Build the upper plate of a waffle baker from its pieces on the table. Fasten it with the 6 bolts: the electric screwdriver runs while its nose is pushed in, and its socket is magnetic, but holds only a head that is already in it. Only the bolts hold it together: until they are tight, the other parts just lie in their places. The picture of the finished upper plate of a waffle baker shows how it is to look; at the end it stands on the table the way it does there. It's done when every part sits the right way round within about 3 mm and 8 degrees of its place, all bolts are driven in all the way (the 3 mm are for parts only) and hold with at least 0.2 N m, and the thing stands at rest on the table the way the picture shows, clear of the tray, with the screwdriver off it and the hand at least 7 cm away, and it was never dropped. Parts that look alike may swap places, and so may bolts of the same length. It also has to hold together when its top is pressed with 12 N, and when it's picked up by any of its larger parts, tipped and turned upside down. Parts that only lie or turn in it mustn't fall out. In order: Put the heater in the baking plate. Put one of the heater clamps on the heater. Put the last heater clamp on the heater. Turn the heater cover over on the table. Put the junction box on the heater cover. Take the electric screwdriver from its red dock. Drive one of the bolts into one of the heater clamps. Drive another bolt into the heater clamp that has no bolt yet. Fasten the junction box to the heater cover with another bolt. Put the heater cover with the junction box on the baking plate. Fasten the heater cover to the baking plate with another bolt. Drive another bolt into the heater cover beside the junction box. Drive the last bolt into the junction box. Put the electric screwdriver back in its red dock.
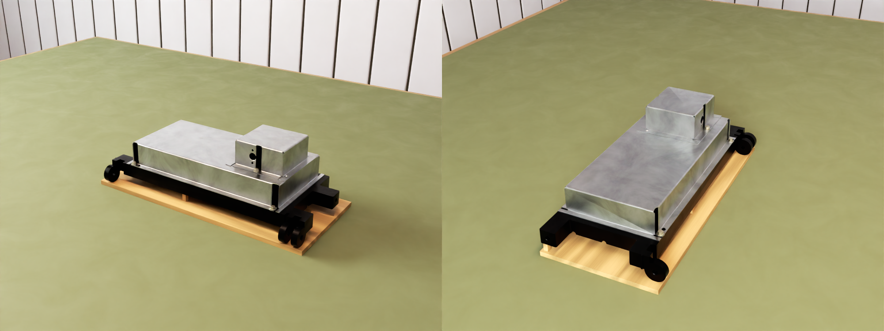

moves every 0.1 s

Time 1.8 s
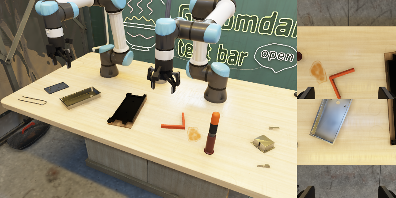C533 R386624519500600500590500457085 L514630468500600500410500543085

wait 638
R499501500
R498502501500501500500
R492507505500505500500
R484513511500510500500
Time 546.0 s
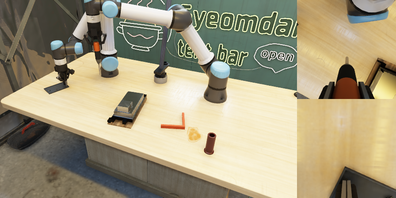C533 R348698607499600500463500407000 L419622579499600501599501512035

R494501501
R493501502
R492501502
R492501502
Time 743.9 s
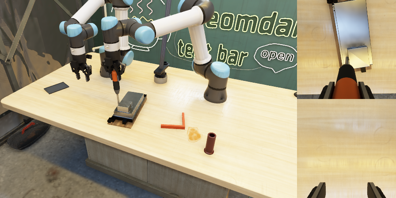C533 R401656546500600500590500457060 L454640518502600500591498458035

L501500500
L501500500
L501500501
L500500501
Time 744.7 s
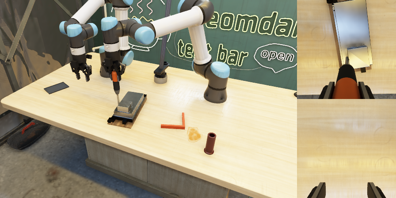C533 R401656546500600500590500457060 L454641517502600500590498457035

hold
hold
hold
hold
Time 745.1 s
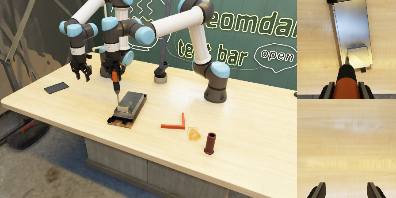C533 R401656546500600500590500457060 L454641518502600500591498457035

hold
hold
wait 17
L500502500
L500504500
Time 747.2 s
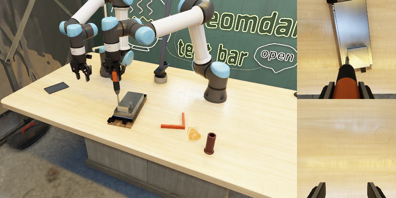C533 R401656546500600500590500457060 L454641518502600500591498458035

L500505500
L500505500
hold
L500504500
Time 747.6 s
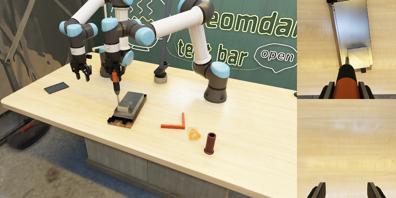C533 R401656546500600500590500457060 L454641518502600500591498458035

L500505501
hold
L500504500
hold
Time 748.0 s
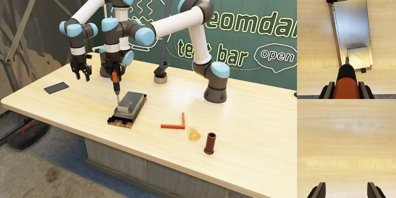C533 R401656546500600500590500457060 L454642518502600500591498458035

hold
hold
hold
hold
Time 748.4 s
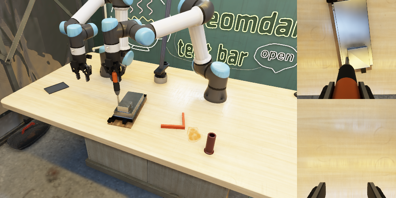C533 R401656546500600500590500457060 L454642518502600500591498458035

hold
L500504500
hold
hold
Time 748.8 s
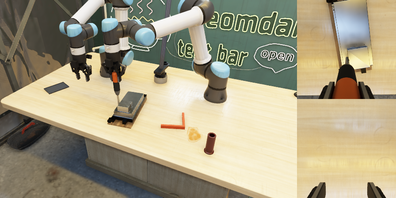C533 R401656546500600500590500457060 L454642518502600500591498458035

hold
hold
L500504500
hold
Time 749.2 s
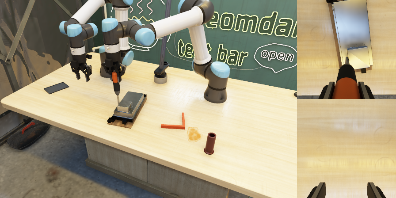C533 R401656546500600500590500457060 L454642518502600500591498458035

hold
L500504500
hold
L500504500
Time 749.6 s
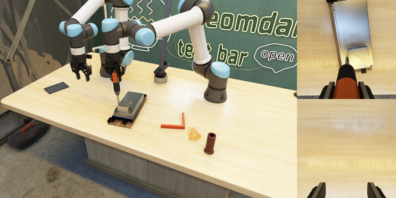C533 R401656546500600500590500457060 L454642518502600500591498458035

L500505500
hold
L500504500
hold
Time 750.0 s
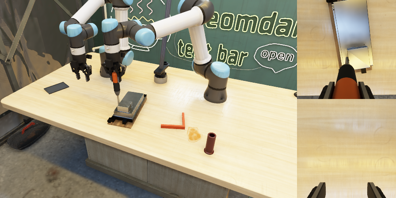C533 R401656546500600500590500457060 L454642518502600500591498458035

hold
hold
hold
hold
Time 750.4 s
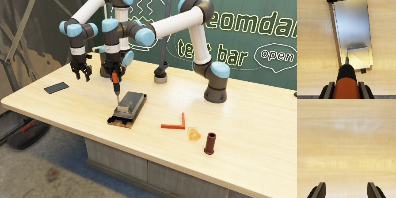C533 R401656546500600500590500457060 L454642518502600500591498458035

hold
hold
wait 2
L500502500
L500500500
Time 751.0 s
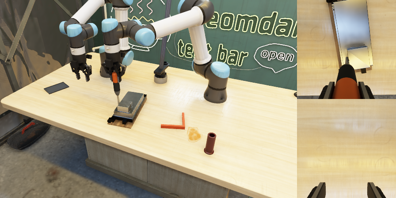C533 R401656546500600500590500457060 L454642518502600500591498458035

L501493500
L501485500
L501476500
L500470501
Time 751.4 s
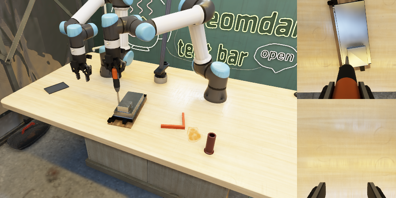C533 R401656546500600500590500457060 L454635518502600500591498458035

L500475501
L500488500
hold
hold
